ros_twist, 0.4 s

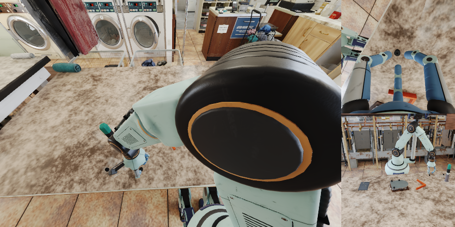R 204 352 51, -9 2 -100, 98 18 -9, 33, tips 0 -25 146, 21 12 146, -22 12 147. Base. Camera 57 207 639, 62 -3 -78, -4 -100 0

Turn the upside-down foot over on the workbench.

twist: {linear: {x: -0.004, y: -0.002, z: 0.001}, angular: {x: 0.07, y: 0.58, z: -0.29}}
gripper: {position: 0.033}
thumb: {thumb_x: 0.000, thumb_y: 0.000, thumb_z: 0.000}
index: {index_x: 0.000, index_y: 0.000, index_z: 0.000}
middle: {middle_x: 0.000, middle_y: 0.000, middle_z: 0.000}
cmd_vel: {linear: {x: 0.000, y: 0.000}, angular: {z: 0.000}}
